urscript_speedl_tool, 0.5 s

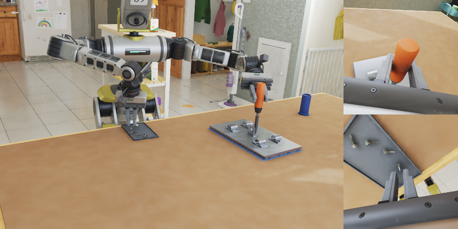R -131 495 1282, 1 99 17, -100 0 3, 11. L 329 361 1221, 1 39 -92, -100 0 -1, 30. Base. Camera 1285, 2 34 94, 100 -4 0

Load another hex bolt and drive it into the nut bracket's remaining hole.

speedl(in_tool([0.001, 0.000, 0.005, -0.01, 0.04, 0.01]), a=5) # right
rq_move(230) # right
speedl(in_tool([-0.003, 0.001, 0.001, 0.00, 0.00, 0.00]), a=5) # left
rq_move(209) # left
set_base([0.000, 0.000, 0.000])
